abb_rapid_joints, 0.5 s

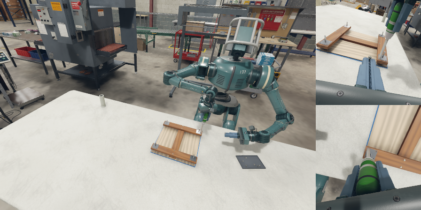R joints 87 38 -91 118 86 -88 50, 380 -113 935, 1 0 -100, 49 -87 0, 31. L joints 25 39 -42 98 116 -50 -77, 430 43 889, 7 -97 -23, -100 -7 0, 2. Torso joints 390. Base. Camera 1263 -159 1595, -78 -26 -56, -34 94 4
T_ROB_R: MoveAbsJ [87.0,38.1,-91.0,118.0,86.0,-88.5,50.4], vmax, fine, tool0;
T_ROB_R: g_MoveTo 30.9;
T_ROB_L: MoveAbsJ [24.7,39.3,-42.3,97.9,116.5,-50.2,-76.9], vmax, fine, tool0;
T_ROB_L: g_MoveTo 1.6;
Set_torso [389.6];
Set_base [0.0,0.0,0.0];

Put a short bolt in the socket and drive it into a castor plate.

T_ROB_R: MoveAbsJ [86.6,38.1,-91.3,117.8,85.7,-88.1,50.3], vmax, fine, tool0;
T_ROB_R: g_MoveTo 0.0;
T_ROB_L: MoveAbsJ [24.9,39.3,-42.4,97.8,116.4,-50.3,-76.8], vmax, fine, tool0;
T_ROB_L: g_MoveTo 0.1;
Set_base [0.0,-0.2,0.0];
